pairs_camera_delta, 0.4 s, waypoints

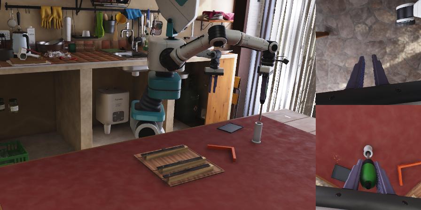R 547 -43 1769, -5 96 28, -47 23 -85, 30. L 382 -100 2410, -6 95 30, -100 -3 -8, 20. Base. Camera 702, 5 -95 -29

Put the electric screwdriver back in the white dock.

R: position x=-4 y=+54 z=+16 rotation rx=+0.1 ry=+0.1 rz=-0.4 grip=-10 | L: position x=+0 y=+0 z=+0 | base forward=+0 left=+0 turn_left=+0.0
